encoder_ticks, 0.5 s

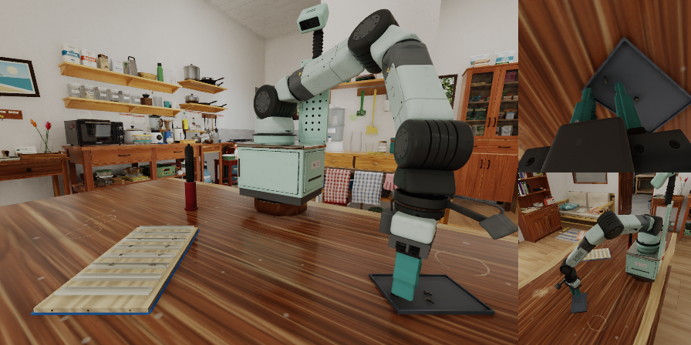R joints -75 69 -33 83 46 44 121, 322 410 34, -1 -4 -100, -99 13 0, 28. Camera 739 405 270, -82 -55 -16, -56 83 1
1200,2838,1672,2992,2574,2548,3427,28

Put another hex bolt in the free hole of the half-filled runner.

1198,2847,1672,2984,2578,2548,3445,11
